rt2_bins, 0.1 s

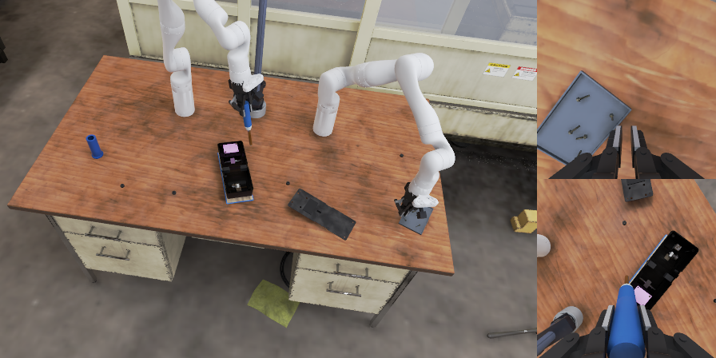R 312 4 1058, 1 13 -99, 84 -55 -7, 30. L 510 667 824, 0 -5 -100, 27 -96 5, 11. Camera 1488 197 2151, -62 -4 -79, -14 99 5

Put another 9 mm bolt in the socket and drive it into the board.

0 126 113 127 122 127 145 196 129 133 124 131 128 136 222
